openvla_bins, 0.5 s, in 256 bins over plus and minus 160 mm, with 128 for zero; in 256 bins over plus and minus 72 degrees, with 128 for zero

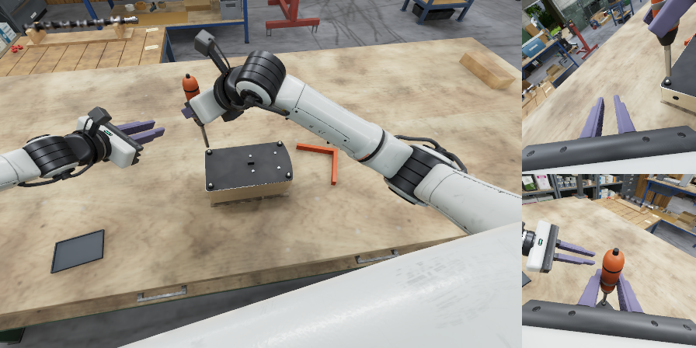R -156 -154 550, -60 -6 80, 65 -61 45, 32. L -288 -123 637, 29 -36 89, 81 59 -3, 22. Base. Head -16 55. Camera 1355, 0 -58 -82

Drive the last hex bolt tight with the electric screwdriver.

127 129 133 128 128 128 0 128 128 128 128 128 128 44 128 128 128 128 128
